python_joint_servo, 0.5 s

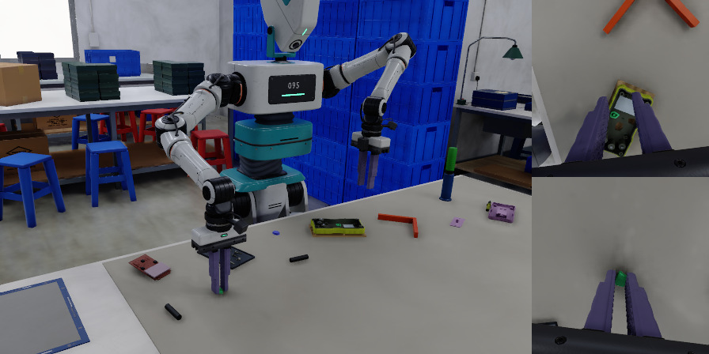R joints 62 55 -75 58 -99 75 2, 512 -492 778, 0 0 -100, 0 -100 0, 14. L joints 123 24 -136 114 -69 51 -21, 401 128 917, 0 -2 -100, 100 0 0, 32. Torso joints 381. Base. Camera 1413 -984 1401, -78 54 -31, 56 83 3
right.servo_j([1.079, 0.960, -1.303, 1.020, -1.735, 1.302, 0.041])
right.gripper.move(0.014)
left.servo_j([2.155, 0.421, -2.378, 1.984, -1.199, 0.890, -0.360])
left.gripper.move(0.032)
torso.move(0.381)
base.move(0.000, 0.000, 0.000)

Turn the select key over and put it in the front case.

right.servo_j([1.009, 1.162, -1.276, 1.478, -1.763, 1.108, 0.004])
right.gripper.move(0.013)
left.servo_j([1.877, 0.787, -2.173, 1.985, -1.248, 0.764, -0.611])
